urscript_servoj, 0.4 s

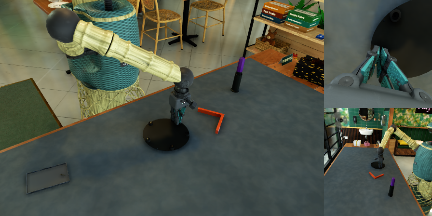R joints 126 20 50 104 -54 -63 -119, 689 -9 40, -9 0 -100, -1 -100 0, 6. Torso joints 429. Camera 1401 -633 830, -63 48 -61, 58 81 3
servoj([2.1955, 0.3550, 0.8692, 1.8088, -0.9432, -1.1032, -2.0722])
rq_move(240)
set_torso([0.429])

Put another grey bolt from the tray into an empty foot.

servoj([2.1921, 0.3528, 0.8665, 1.8096, -0.9461, -1.0978, -2.0703])
